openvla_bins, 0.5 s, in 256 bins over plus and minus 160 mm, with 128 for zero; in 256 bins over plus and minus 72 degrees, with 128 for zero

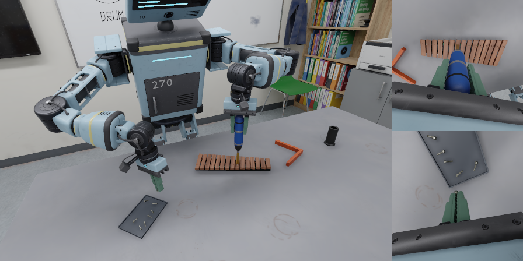R -130 200 731, 20 90 39, -76 -11 64, 2. L 161 -2 778, 7 87 49, -96 -8 27, 34. Base. Camera 585, -7 -87 -49

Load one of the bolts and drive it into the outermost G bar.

197 86 166 90 81 87 0 129 129 128 128 128 128 46 128 128 128
